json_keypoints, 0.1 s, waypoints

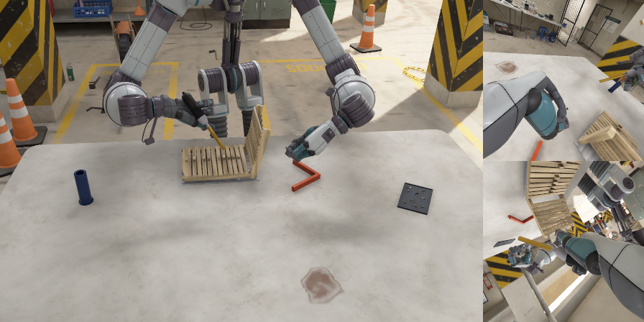R 516 -316 330, 58 77 26, -65 63 -42, 0, tips 84 117 98, 32 64 104, 7 54 91. L 623 -114 171, -61 -50 -61, -69 71 12, 0, tips 25 -49 133, 28 -66 135, 9 -55 82. Base. Camera 1711 -815 966, -75 37 -54, 44 90 0
{"right": {"points": [446.3, -408.4, 299.3, 522.6, -322.1, 334.2, 509.6, -309.5, 325.8], "thumb": [84.1, 117.5, 97.9], "index": [31.8, 64.5, 104.4], "middle": [7.5, 53.6, 91.1]}, "left": {"points": [696.6, -54.2, 244.5, 616.0, -107.3, 172.5, 629.9, -121.5, 170.2], "thumb": [24.7, -49.5, 132.7], "index": [27.8, -65.5, 134.8], "middle": [9.0, -54.8, 81.9]}, "base": [0.0, 0.0, 0.000]}

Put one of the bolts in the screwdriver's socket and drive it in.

{"right": {"points": [445.6, -355.0, 294.6, 503.0, -255.5, 330.7, 488.7, -245.6, 320.7], "thumb": [83.3, 117.6, 98.3], "index": [31.8, 62.9, 100.5], "middle": [7.4, 54.6, 86.5]}, "left": {"points": [674.6, -100.0, 231.4, 591.3, -152.3, 161.9, 604.7, -167.0, 159.8], "thumb": [25.1, -52.0, 132.4], "index": [27.7, -63.4, 132.9], "middle": [9.0, -54.9, 81.8]}, "base": [0.1, -0.6, 0.001]}
